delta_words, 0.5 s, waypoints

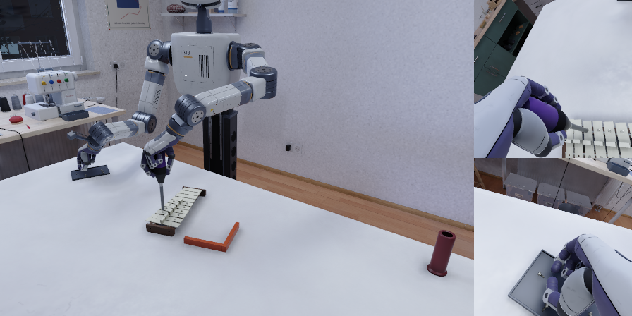R -655 601 1308, -25 95 -19, -61 0 79, 0, tips 17 36 106, 19 58 108, 6 44 74, -10 41 66, -22 39 60. L -236 439 956, 1 100 -1, 99 -1 17, 27, tips 14 -23 124, 24 -65 125, 6 -65 125, -10 -44 56, -22 -42 51. Base. Camera 617, 0 38 93, 100 -1 0

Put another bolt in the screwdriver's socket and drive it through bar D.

R away 1t500500500i500500500m500500499r500500500l500501500 L right 17 up 13 near 5 ccw 19 close 15t503465487i497516494m500514495r500500500l500500501 B500500500
